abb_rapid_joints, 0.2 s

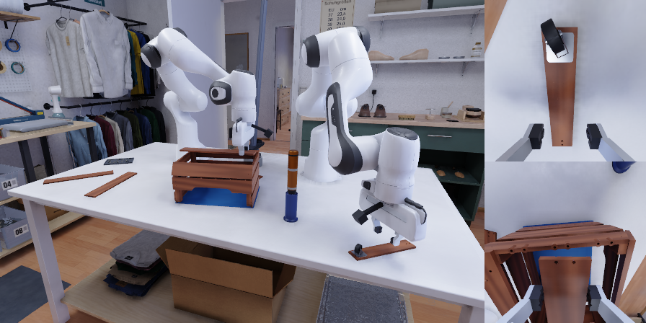R joints -4 34 63 117 -39 53 -199, 403 117 194, 2 0 -100, 99 15 2, 49. L joints -5 35 -20 119 23 30 -92, 583 610 46, 0 0 -100, -78 -63 0, 50. Camera 1372 523 468, -88 -38 -29, -39 92 -1
T_ROB_R: MoveAbsJ [-4.4,33.5,63.4,116.7,-39.3,53.2,-198.5], vmax, fine, tool0;
T_ROB_R: g_MoveTo 48.6;
T_ROB_L: MoveAbsJ [-4.7,34.9,-19.7,118.9,23.3,29.8,-92.2], vmax, fine, tool0;
T_ROB_L: g_MoveTo 49.5;

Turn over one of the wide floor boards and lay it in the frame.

T_ROB_R: MoveAbsJ [-3.6,35.5,63.0,115.8,-40.2,53.9,-201.9], vmax, fine, tool0;
T_ROB_R: g_MoveTo 38.6;
T_ROB_L: MoveAbsJ [-4.7,34.9,-19.7,118.9,23.3,29.8,-92.3], vmax, fine, tool0;
